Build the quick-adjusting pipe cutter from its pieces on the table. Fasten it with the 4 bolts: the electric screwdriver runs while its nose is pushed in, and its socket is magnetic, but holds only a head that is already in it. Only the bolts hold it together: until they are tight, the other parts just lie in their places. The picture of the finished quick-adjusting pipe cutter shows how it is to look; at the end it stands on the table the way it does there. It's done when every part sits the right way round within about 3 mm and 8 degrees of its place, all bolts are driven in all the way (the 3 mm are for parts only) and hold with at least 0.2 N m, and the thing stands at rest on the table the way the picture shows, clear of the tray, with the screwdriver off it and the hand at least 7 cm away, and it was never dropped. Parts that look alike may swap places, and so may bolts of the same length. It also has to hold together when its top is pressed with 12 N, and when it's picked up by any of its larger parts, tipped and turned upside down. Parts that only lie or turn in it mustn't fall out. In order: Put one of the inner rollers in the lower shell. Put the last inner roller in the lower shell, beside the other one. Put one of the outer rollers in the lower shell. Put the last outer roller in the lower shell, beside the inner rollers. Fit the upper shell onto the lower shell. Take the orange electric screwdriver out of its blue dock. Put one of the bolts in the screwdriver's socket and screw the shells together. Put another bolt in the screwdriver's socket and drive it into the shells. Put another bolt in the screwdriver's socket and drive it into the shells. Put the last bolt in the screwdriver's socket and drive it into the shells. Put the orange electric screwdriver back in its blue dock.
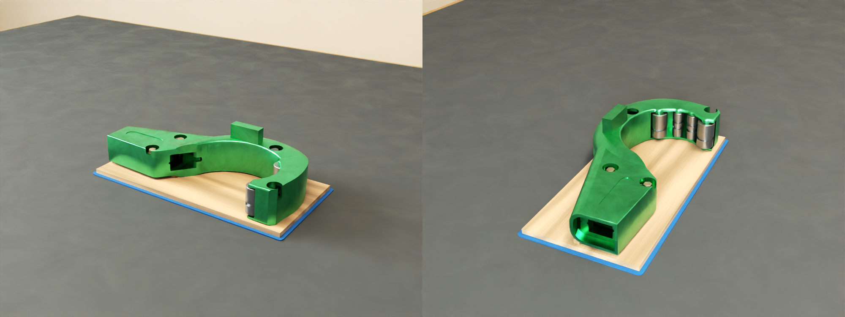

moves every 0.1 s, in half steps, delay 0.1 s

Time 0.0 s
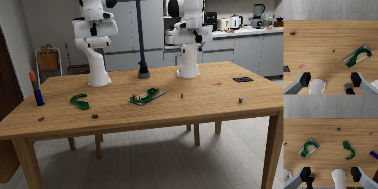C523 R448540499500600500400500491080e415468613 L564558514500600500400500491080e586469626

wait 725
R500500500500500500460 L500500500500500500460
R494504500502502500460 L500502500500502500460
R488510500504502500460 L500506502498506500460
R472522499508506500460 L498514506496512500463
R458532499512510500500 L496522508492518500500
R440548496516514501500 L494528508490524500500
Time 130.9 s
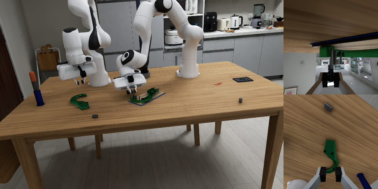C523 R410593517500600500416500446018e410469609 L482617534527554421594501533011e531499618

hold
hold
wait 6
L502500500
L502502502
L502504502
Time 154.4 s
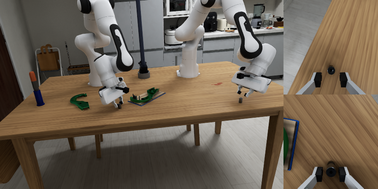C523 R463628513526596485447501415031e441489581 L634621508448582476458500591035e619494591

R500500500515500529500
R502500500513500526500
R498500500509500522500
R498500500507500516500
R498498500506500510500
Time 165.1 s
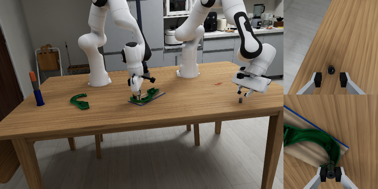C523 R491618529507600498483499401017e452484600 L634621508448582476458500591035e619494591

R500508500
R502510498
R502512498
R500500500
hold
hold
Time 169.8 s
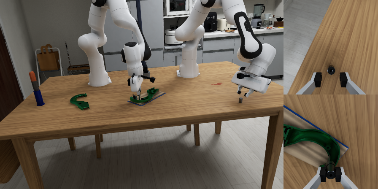C523 R491617529508600498483499401017e451483600 L634621508448582476458500591035e619494591

R502504500
R500506500
R500506500
R500508500
R500510498
hold
R500500500
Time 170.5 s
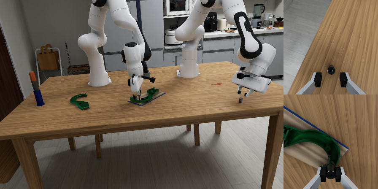C523 R491618529508600499483500401017e451484599 L634621508448582476458500591035e619494591

R500500498
hold
hold
hold
hold
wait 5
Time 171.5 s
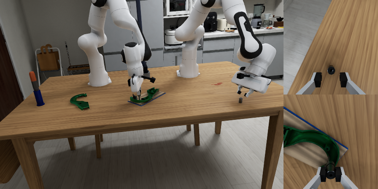C523 R491618529508600498483499401017e451484599 L634621508448582476458500591035e619494591

hold
R500498500
R500496500
R502494500
R500496502500498498500
R500498502
R500502502
R502504500
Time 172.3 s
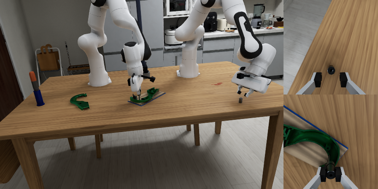C523 R491617529509600498484500401017e450483600 L634621508448582476458500591035e619494591

R500506500
R500504498
R500504498
R500508498
R500508496
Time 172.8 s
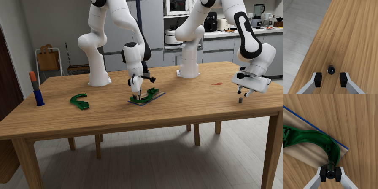C523 R492618529509600498484500401017e451484599 L634621508448582476458500591035e619494591

R500510496
R498512496
R500500500500500500507
hold
R500500500
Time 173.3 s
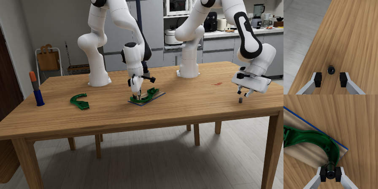C523 R492618529509600499484500401017e451484599 L634621508448582476458500591035e619494591

hold
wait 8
R500500500498502500490
R500498500
R498496500
R498496500
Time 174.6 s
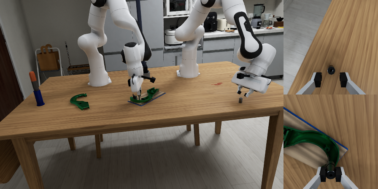C523 R492618529509600498483499401017e451484599 L634621508448582476458500591035e619494591

R498498502500500498500
R500502502
R500504500
R500506500
hold
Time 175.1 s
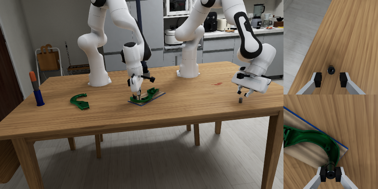C523 R491618529510599498483500401017e450484599 L634621508448582476458500591035e619494591

R500506498
R500510496
R500512496
R498500500
R498500502
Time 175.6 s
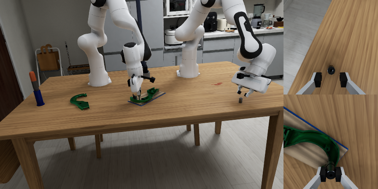C523 R491618529510599498483500401017e450484599 L634621508448582476458500591035e619494591

hold
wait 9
R500500502
R498498502
R500496502
R502494500
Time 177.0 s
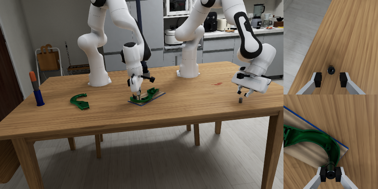C523 R491618529510599498483499401017e450483599 L634621508448582476458500591035e619494591

R502498500
R500502500
R500506500
R502504498
R502504496
